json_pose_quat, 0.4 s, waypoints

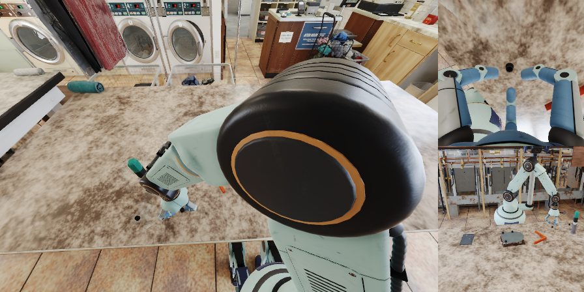R 232 348 43, -1 0 -100, 66 -75 0, 39, tips 0 -31 134, 23 13 133, -22 13 133. Base. Camera 57 207 639, 62 -3 -78, -4 -100 0
{"arm": {"position": [0.232, 0.348, 0.043], "rotation": [0.001, 0.935, 0.355, -0.004], "gripper": 0.039, "thumb": [0.000, -0.031, 0.134], "index": [0.023, 0.013, 0.133], "middle": [-0.022, 0.013, 0.133]}, "base": [0.000, 0.000, 0.000]}

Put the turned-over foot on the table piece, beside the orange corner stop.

{"arm": {"gripper": 0.031, "thumb": [0.000, -0.030, 0.135], "index": [0.016, 0.009, 0.131], "middle": [-0.015, 0.009, 0.130]}}
